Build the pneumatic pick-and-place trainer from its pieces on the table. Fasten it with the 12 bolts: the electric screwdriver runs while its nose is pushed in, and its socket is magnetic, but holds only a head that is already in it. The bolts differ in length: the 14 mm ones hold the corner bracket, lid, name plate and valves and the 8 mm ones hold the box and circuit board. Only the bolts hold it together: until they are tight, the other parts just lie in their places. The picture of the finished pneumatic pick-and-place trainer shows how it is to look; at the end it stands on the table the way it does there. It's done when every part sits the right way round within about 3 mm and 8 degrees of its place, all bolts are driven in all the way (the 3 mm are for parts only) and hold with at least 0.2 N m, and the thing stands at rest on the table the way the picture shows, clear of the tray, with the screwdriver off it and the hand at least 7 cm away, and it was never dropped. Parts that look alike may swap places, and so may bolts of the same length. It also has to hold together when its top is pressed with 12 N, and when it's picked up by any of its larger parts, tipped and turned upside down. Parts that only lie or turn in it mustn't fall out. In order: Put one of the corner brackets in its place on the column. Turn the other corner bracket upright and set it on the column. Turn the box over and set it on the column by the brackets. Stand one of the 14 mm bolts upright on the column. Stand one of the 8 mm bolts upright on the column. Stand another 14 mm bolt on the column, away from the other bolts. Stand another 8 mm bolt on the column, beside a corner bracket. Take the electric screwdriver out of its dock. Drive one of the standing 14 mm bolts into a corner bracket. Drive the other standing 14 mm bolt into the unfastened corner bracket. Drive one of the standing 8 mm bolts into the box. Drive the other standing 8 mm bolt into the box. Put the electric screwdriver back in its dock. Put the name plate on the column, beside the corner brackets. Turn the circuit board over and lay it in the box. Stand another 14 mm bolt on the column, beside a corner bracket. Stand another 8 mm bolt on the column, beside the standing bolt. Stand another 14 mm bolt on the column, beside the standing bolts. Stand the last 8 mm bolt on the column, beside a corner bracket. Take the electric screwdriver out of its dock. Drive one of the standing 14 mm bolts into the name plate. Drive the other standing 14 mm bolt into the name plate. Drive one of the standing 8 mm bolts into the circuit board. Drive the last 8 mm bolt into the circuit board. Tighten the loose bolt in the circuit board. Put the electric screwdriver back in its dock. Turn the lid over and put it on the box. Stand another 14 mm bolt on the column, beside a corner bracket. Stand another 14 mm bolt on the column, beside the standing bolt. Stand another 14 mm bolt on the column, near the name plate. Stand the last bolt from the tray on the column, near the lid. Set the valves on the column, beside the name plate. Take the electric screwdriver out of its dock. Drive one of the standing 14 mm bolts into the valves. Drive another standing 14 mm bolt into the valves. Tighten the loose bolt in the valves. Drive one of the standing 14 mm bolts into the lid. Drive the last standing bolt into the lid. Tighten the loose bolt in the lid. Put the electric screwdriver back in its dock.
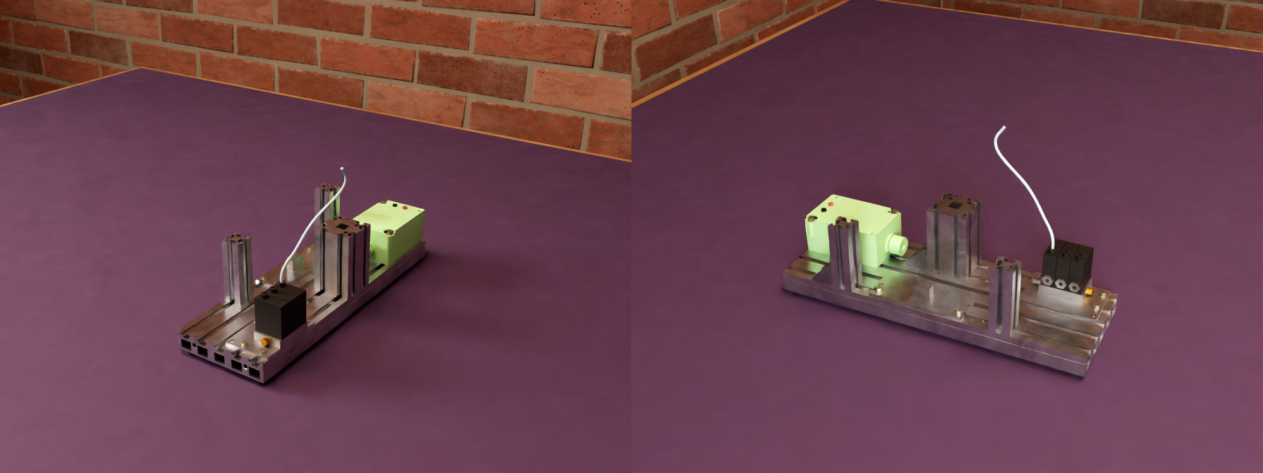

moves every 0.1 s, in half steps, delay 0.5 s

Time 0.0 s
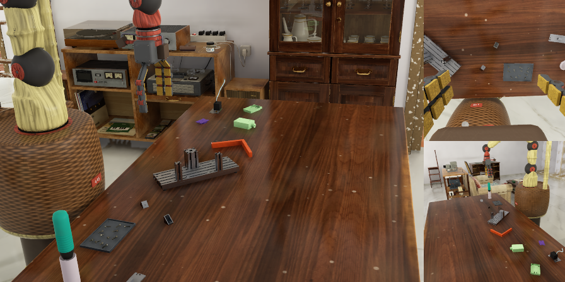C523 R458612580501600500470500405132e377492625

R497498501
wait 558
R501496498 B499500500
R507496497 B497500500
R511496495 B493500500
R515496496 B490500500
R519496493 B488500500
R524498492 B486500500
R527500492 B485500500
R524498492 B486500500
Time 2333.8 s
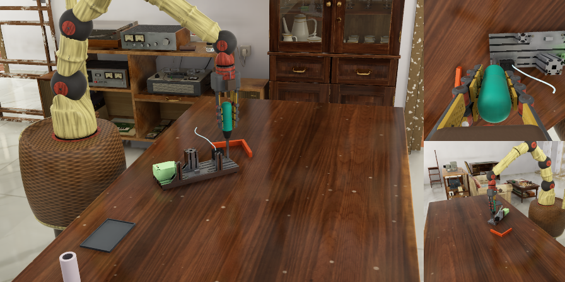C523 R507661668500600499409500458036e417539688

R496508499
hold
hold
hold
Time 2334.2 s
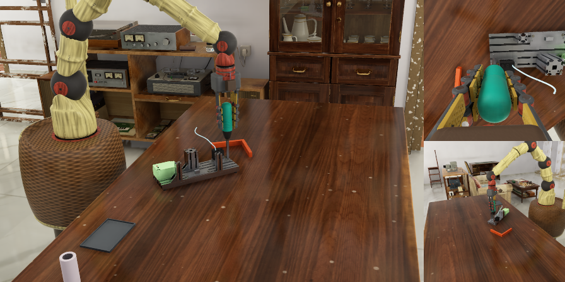C523 R507662668500600500409500458036e418539687

hold
hold
hold
hold
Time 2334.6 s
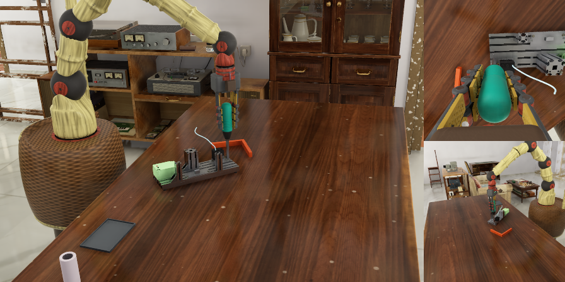C523 R507662668500600500409500458036e418539687

hold
hold
R496508499
hold
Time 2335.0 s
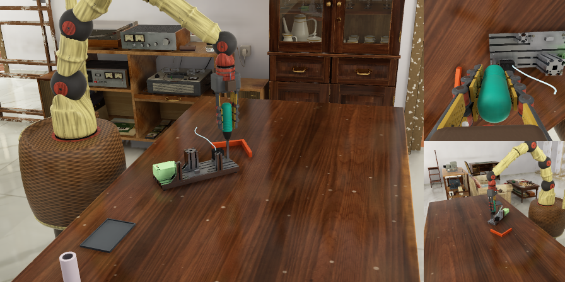C523 R507662668500600500409500458036e418539687

hold
R497508498
R497510498
hold
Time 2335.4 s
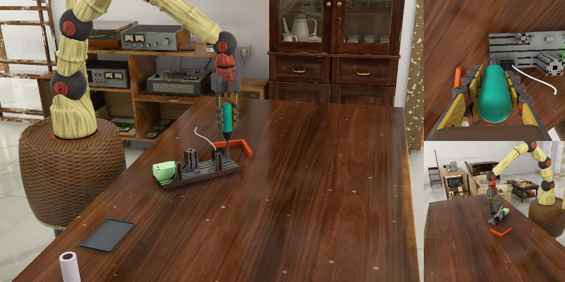C523 R507662668500600500409500458036e418539687

hold
R496508499
hold
R496508499
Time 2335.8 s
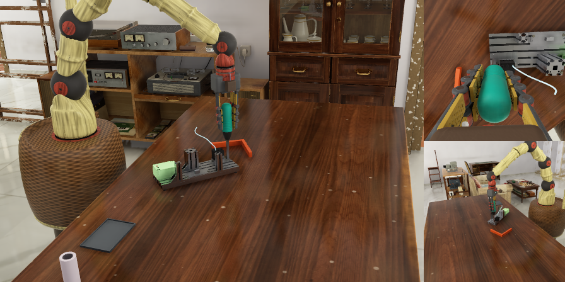C523 R507662668500600500409500458036e418539687

R496510499
hold
hold
hold
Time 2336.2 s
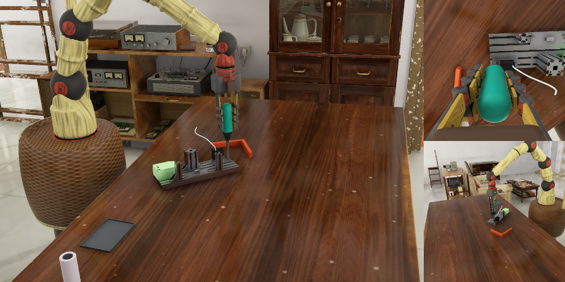C523 R507662668500600500409500458036e418539687

hold
hold
hold
hold
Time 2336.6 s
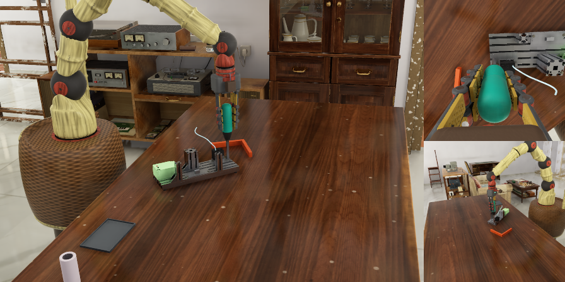C523 R507663668500600500409500458036e418539687

hold
R496510499
hold
hold
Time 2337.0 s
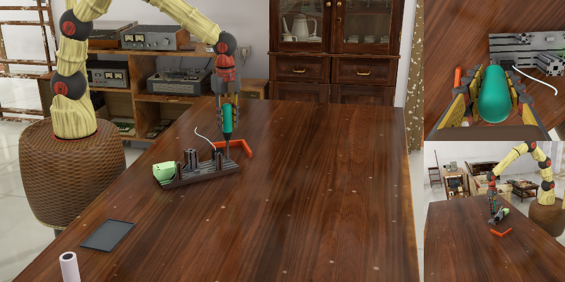C523 R507663668500600500409500458036e418539687

hold
hold
hold
hold
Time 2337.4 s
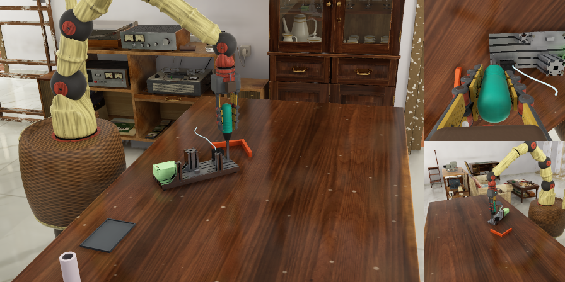C523 R507663668500600500409500458036e418539687

hold
hold
hold
R497510498
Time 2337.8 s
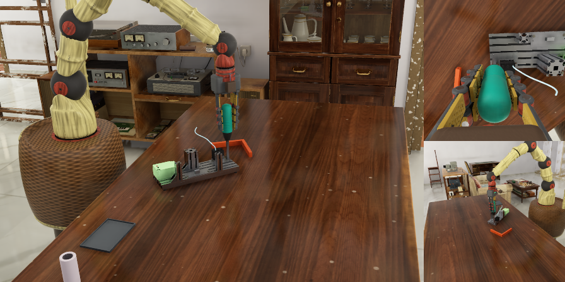C523 R507663668500600500409500458036e418539687

hold
hold
R496510499
hold
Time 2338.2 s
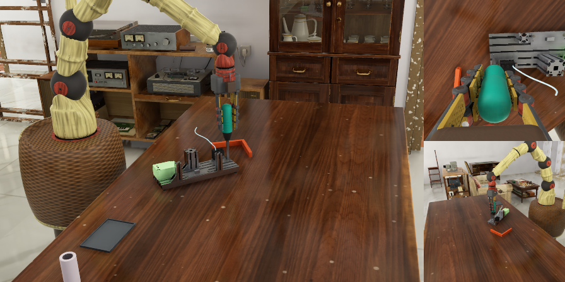C523 R507663668500600500409500458036e418539687

Re504516501
hold
hold
hold
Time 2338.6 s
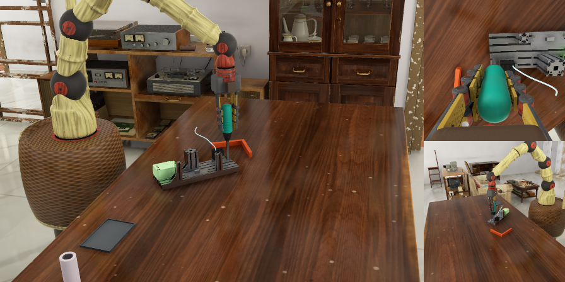C523 R507663668500600500409500458036e419540687

R496494499
R497472501
R491466513
R483474529
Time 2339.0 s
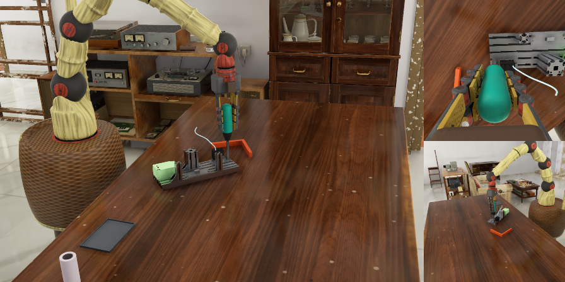C523 R507663668500600500409500458036e418541688

R481486528
hold
hold
hold
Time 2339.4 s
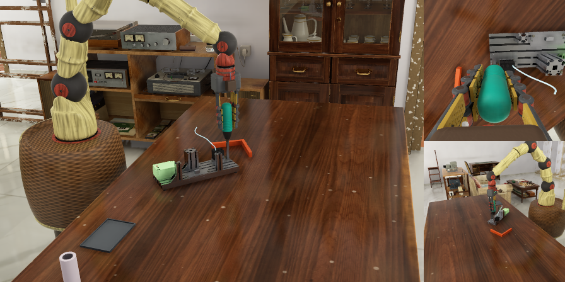C523 R507660669500600500409500458036e416539688

hold
hold
hold
hold
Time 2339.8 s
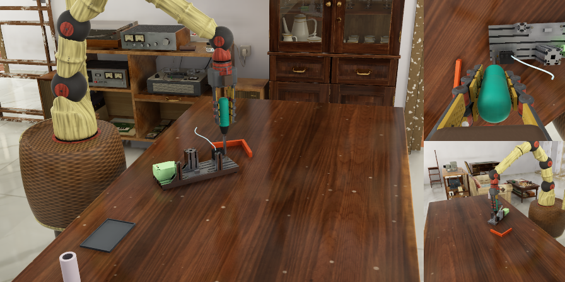C523 R505659673500600500409500458036e414538690

hold
hold
hold
hold
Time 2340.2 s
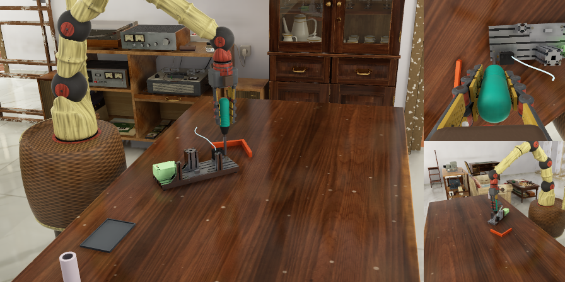C523 R505659673500600500409500458036e414538690

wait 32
R498498499
R497504498
R496508499
R496510499
R498508499
R498510499
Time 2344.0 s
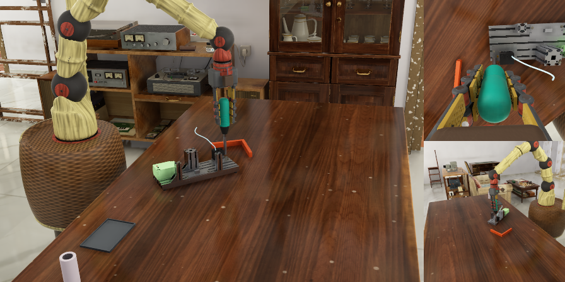C523 R505659673500600500409500458036e414538690

R498510499
hold
R496504499
R496506499
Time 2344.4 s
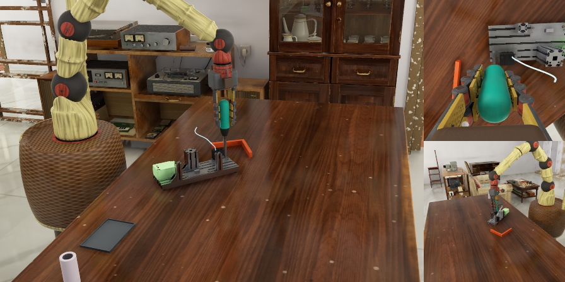C523 R505661673500600499409500458036e415539690

R496508499
hold
R496508499
hold
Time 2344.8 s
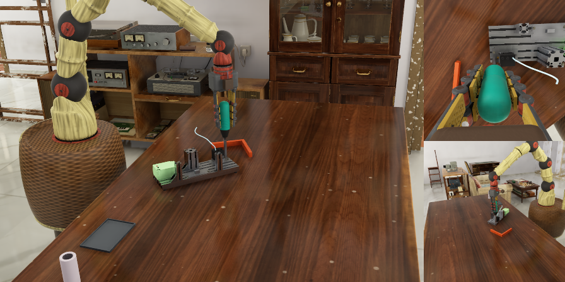C523 R505662673500600499409500458036e415539690

R496508499
hold
R496508499
R496510499
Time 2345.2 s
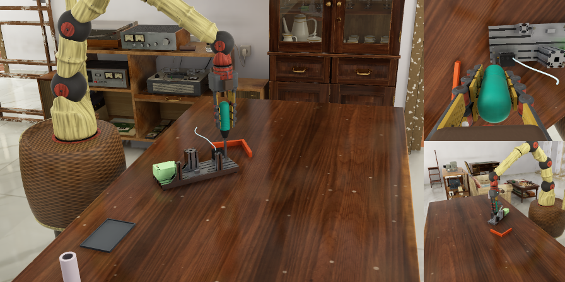C523 R505663673500600499409500458036e416539690

hold
hold
hold
hold
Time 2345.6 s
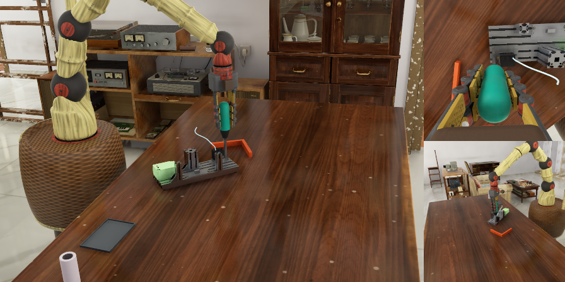C523 R505663673500600499409500458036e416539690

hold
hold
hold
hold
